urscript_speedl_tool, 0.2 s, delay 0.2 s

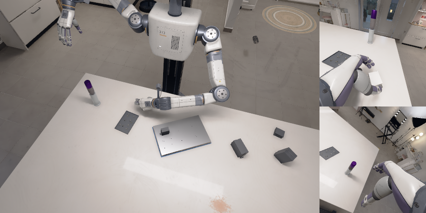R -456 615 872, 0 100 0, -29 0 -96, 96, tips 15 -12 123, 21 106 124, 4 106 125, -13 107 122, -28 104 102. L -88 966 711, -16 71 68, 97 0 23, 68, tips 15 -5 124, 24 -89 125, 6 -88 125, -10 -40 66, -21 -40 59. Base. Camera 1784, 2 83 56, 100 -2 0

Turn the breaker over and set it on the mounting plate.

speedl(in_tool([0.000, 0.000, 0.000, 0.00, 0.00, 0.00]), a=5) # right
rq_move(0) # right
set_thumb([0.000, 0.000, 0.000]) # right
set_index([0.000, 0.000, 0.000]) # right
set_middle([0.000, 0.000, 0.000]) # right
set_ring([0.000, 0.000, 0.000]) # right
set_little([0.000, 0.000, 0.000]) # right
speedl(in_tool([-0.018, -0.001, 0.026, 0.00, 0.00, 0.00]), a=5) # left
rq_move(73) # left
set_thumb([0.000, 0.000, 0.000]) # left
set_index([0.000, 0.000, 0.000]) # left
set_middle([0.000, 0.000, 0.000]) # left
set_ring([0.000, 0.000, 0.000]) # left
set_little([0.000, 0.000, 0.000]) # left
set_base([0.000, 0.000, 0.00])
